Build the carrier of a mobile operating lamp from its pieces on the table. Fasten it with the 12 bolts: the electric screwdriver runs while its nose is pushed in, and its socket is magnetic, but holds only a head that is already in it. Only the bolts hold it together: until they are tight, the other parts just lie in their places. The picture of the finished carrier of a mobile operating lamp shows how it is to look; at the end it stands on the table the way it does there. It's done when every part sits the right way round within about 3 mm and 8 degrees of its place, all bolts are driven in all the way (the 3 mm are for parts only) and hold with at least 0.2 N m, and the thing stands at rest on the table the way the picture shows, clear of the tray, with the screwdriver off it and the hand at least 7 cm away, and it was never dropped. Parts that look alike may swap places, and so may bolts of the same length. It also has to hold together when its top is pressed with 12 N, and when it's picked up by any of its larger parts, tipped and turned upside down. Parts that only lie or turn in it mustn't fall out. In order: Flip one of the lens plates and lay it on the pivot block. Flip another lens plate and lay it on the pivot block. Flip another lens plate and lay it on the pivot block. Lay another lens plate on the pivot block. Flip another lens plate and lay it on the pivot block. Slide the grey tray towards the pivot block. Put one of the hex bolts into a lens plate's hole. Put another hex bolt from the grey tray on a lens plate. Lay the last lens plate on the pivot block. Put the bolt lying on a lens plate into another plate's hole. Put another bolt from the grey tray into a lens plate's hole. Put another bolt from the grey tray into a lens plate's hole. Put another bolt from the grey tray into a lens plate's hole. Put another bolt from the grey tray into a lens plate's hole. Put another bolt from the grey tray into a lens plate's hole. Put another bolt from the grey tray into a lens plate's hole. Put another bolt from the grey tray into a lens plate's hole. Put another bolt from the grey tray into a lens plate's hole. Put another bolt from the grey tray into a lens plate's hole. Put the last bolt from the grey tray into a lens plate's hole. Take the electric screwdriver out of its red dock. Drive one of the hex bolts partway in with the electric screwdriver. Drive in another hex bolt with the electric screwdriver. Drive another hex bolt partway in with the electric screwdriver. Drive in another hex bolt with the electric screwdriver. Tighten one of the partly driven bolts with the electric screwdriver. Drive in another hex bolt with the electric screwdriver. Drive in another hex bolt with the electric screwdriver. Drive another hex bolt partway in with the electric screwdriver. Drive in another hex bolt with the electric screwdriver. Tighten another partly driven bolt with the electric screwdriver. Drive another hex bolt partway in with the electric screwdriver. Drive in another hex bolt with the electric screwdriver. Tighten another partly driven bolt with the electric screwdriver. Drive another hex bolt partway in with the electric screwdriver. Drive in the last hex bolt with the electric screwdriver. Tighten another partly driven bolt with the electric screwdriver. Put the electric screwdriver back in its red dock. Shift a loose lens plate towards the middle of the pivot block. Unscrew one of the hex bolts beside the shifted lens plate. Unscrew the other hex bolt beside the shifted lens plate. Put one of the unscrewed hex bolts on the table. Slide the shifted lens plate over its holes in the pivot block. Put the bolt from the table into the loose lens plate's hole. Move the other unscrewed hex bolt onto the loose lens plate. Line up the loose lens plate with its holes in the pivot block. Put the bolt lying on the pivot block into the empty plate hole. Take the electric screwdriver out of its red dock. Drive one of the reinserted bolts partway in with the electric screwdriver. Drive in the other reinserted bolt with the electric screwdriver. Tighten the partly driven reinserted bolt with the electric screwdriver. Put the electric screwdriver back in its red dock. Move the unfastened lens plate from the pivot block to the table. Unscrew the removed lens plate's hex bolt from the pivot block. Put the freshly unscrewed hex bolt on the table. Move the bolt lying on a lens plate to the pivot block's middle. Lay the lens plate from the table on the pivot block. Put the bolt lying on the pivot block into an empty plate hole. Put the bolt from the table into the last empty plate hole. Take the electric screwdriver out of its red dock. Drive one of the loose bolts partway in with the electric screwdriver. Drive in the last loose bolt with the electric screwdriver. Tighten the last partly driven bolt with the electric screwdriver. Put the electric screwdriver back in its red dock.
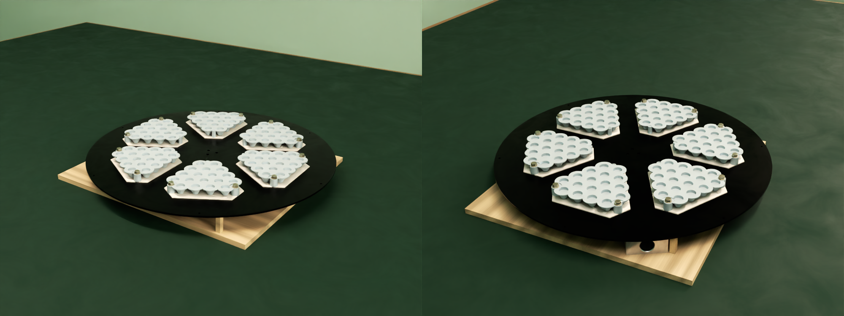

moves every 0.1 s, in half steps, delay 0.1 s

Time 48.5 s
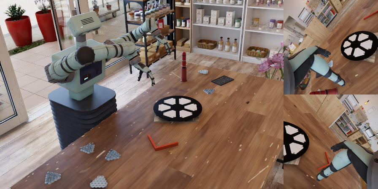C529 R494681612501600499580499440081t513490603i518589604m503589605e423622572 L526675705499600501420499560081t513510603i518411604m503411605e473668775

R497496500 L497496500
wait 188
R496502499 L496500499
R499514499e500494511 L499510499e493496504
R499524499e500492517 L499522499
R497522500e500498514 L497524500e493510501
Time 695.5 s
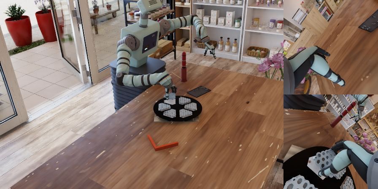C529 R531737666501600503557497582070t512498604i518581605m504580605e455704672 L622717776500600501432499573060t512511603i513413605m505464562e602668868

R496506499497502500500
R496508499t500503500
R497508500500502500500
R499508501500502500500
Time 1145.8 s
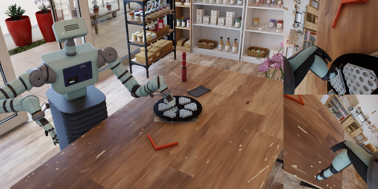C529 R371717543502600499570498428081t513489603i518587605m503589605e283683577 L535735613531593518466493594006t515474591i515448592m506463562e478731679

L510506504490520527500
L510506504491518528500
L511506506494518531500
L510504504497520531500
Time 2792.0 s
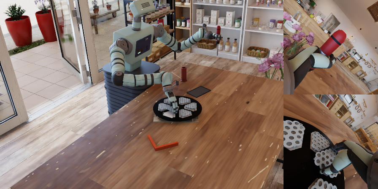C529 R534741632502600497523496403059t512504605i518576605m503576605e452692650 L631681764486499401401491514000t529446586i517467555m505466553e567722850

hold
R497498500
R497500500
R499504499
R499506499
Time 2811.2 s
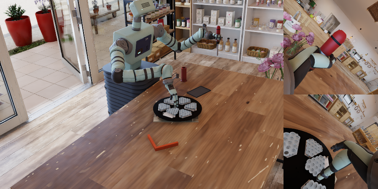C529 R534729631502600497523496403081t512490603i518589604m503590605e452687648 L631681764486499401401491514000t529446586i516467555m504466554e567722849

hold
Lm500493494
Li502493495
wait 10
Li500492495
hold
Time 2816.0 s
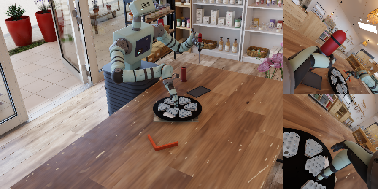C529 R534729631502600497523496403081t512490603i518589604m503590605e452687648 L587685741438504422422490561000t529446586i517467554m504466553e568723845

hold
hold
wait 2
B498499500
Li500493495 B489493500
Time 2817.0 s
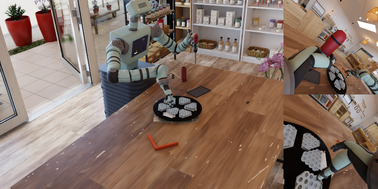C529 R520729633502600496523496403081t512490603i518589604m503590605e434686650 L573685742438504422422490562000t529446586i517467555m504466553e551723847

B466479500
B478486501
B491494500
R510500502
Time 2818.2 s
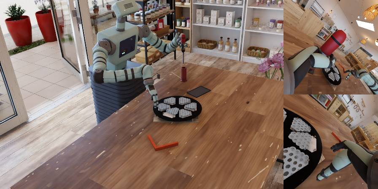C529 R505729634502600497523496403081t512490603i518589604m503590605e423687651 L558685743438504422422489562000t529446586i517467555m505466554e540723847

hold
hold
hold
Li502493495
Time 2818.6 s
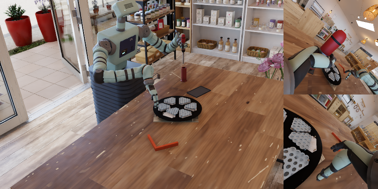C529 R505729634502600497523496403081t512490603i518589604m503590605e423687651 L558685743438504422422490562000t529446586i517467555m505466554e540723848

hold
hold
hold
Lm499492495
hold
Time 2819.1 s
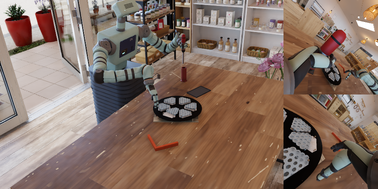C529 R505729634502600497523496403081t512490603i518589604m503590605e423687651 L558685743438504422422489562000t529446586i518467555m505466554e540723848

Li500493494
hold
hold
Lm501493495
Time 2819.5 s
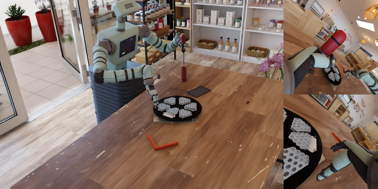C529 R505729634502600497523496403081t512490603i518589604m503590605e423687651 L558685743438504422422489562000t529446586i517467554m504466554e540723848

hold
hold
hold
hold
hold
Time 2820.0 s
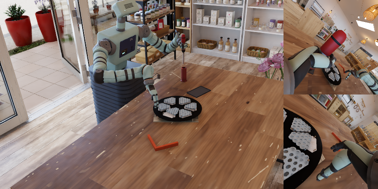C529 R505729634502600497523496403081t512490603i518589604m503590605e423687651 L558685743438504422422489562000t529446586i517467554m504466554e540723848

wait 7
Li501492495m501493495
hold
hold
hold
hold
Li502493495
Lm500493494
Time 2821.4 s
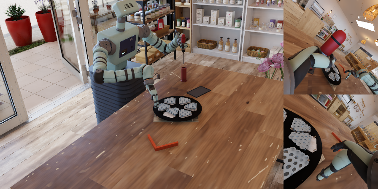C529 R505729634502600497523496403081t512490603i518589604m503590605e423687651 L558685743438504422422489562000t529446586i517467555m505466554e540723848

hold
hold
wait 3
Li500493494
hold
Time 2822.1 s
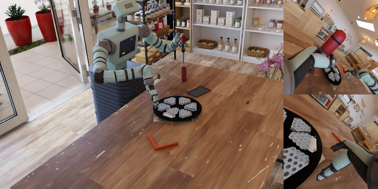C529 R505729634502600497523496403081t512490603i518589604m503590605e423687651 L558685743438504422422489562000t529446586i518467555m505466553e540723848

Lm500493495
hold
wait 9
Lm500492496
hold
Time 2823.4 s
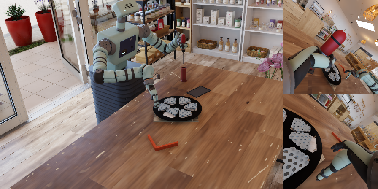C529 R505729634502600497523496403081t512490603i518589604m503590605e423687651 L558685743438504422422489562000t529446586i517467554m505466553e540723848

Li501492495
hold
hold
hold
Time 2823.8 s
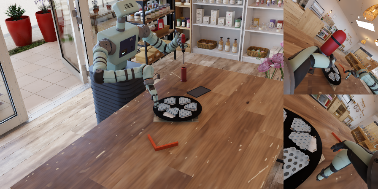C529 R505729634502600497523496403081t512490603i518589604m503590605e423687651 L558685743438504422422489562000t529446586i517466555m504466554e540723848

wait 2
L499502501m501493494
L500510500
L501518499499500499500
L503526497497498500500
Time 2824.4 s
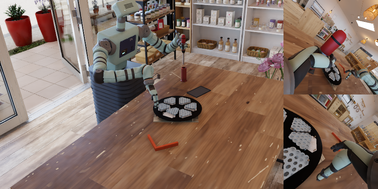C529 R505729634502600497523496403081t512490603i518589604m503590605e423687651 L558687743438504422422490562000t529446586i517466555m505466554e538725847

L500530497i501493494
L497530500
L497532500m500493495
L497532500
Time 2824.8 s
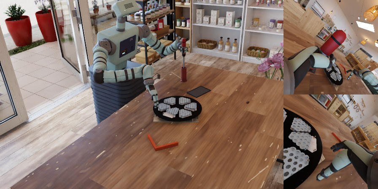C529 R505729634502600497523496403081t512490603i518589604m503590605e423687651 L558694742438503421421490561000t529446586i517467554m505466553e533729847

L496534501e477518494
L496532504
L497530503m500493495
L499530501
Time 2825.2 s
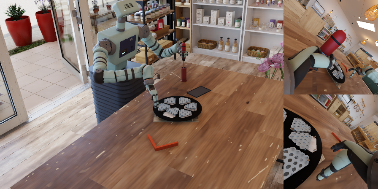C529 R505729634502600497523496403081t512490603i518589604m503590605e423687651 L558702743438503421421490561000t529446586i517467554m505466553e527732847

L499532501
L499532501
L499524501
L500516500
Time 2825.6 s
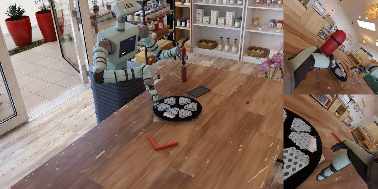C529 R505729634502600497523496403081t512490603i518589604m503590605e423687651 L558710742438503421422490561000t529446586i517467554m505466553e524735847

L500508500
hold
hold
hold
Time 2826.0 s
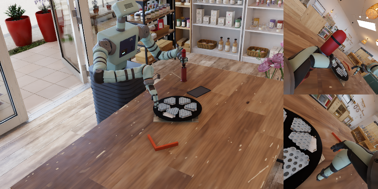C529 R505729634502600497523496403081t512490603i518589604m503590605e423687651 L558712742438503421422490561000t529446586i517467554m505466553e523735846

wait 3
L497500503
L497504503
L499504501
L499506501
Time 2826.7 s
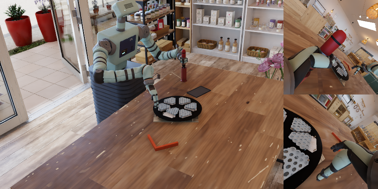C529 R505729634502600497523496403081t512490603i518589604m503590605e423687651 L558714742438503421421490561000t529446586i517467554m505466553e522736846

L499506501
L499506501e493506490
L499508501
L499508501
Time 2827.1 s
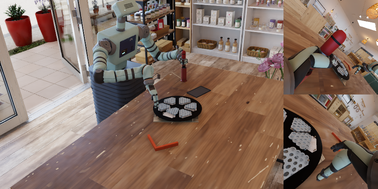C529 R505729634502600497523496403081t512490603i518589604m503590605e423687651 L558716742438503421422490561000t529446586i517467554m505466553e520737845

L497508503i501492495
L497508503
L499506501
L497506500
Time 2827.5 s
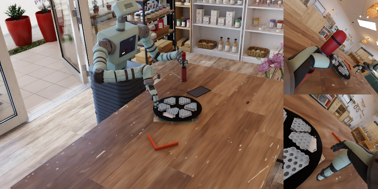C529 R505729634502600497523496403081t512490603i518589604m503590605e423687651 L559718743438503421421490561000t529446586i517467555m505466553e519737845

L497494500
hold
hold
hold
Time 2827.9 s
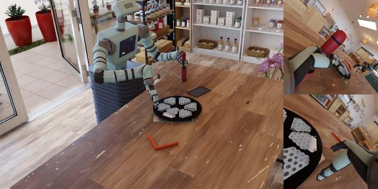C529 R505729634502600497523496403081t512490603i518589604m503590605e423687651 L559718743438503421421490561000t529446586i517467555m505466553e520737846

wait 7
Li501493494
hold
hold
Lm500492496
hold
hold
hold
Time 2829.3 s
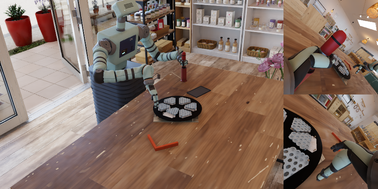C529 R505729634502600497523496403081t512490603i518589604m503590605e423687651 L558718743438503421421490561000t529446586i517467554m504466554e519737846

hold
hold
hold
hold
Lm500493495
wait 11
Lm501493495
hold
hold
hold
Lt500500501i500500501m500500501
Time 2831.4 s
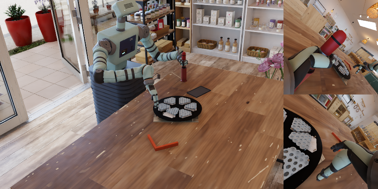C529 R505729634502600497523496403081t512490603i518589604m503590605e423687651 L559718743438503421421490561000t529446586i517467554m505466553e519737845

Lt499508508i500504515m500502505
L496498501t495528518i500492539m499495529
Lt490545518i502463549m499473545
Lt485553510i501446537m499444544
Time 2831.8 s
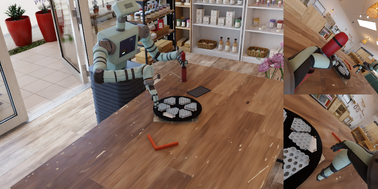C529 R505729634502600497523496403081t512490603i518589604m503590605e423687651 L558718743438503421421490561000t529461598i517469580m504468570e519737846

Lt488538503i501453514
Lt492523497i500472498m499472506
Lt496511497m500486499
hold
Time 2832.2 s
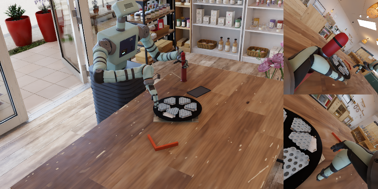C529 R505729634502600497523496403081t512490603i518589604m503590605e423687651 L558718743438503421422490561078t514506605i518414605m503417606e519737846

hold
hold
hold
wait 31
L500496506
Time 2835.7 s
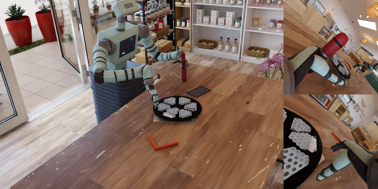C529 R505729634502600497523496403081t512490603i518589604m503590605e423687651 L558718743438503421422490561081t513510603i518412605m504410606e519737846

L504496513
L514496523
L524494536
L531494546
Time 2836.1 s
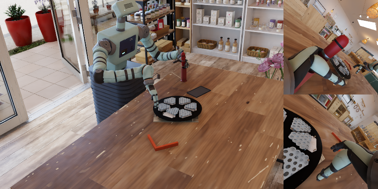C529 R505729634502600497523496403081t512490603i518589604m503590605e423687651 L561718747438503421422490561081t513510603i518412605m504410606e520735849

L536496548
L536496548
L535498547
L533498546
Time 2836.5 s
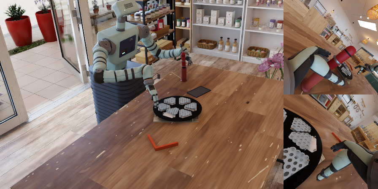C529 R505729634502600497523496403081t512490603i518589604m503590605e423687651 L569717757438503421421490561081t513510603i518412605m504410606e522732854

L532496544e508492506
L532496544
L531496543
L525496534
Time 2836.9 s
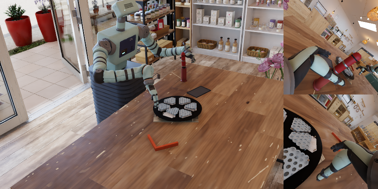C529 R505729634502600497523496403081t512490603i518589604m503590605e423687651 L577717767438503421421490561081t513510603i518412605m504410606e523730856

L517496523
L508498511
hold
hold
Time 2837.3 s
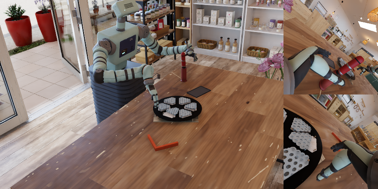C529 R505729634502600497523496403081t512490603i518589604m503590605e423687651 L580717771438503421422490561081t513510603i518412605m504410606e524729857

hold
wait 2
B504503500
B516509500
B529516501
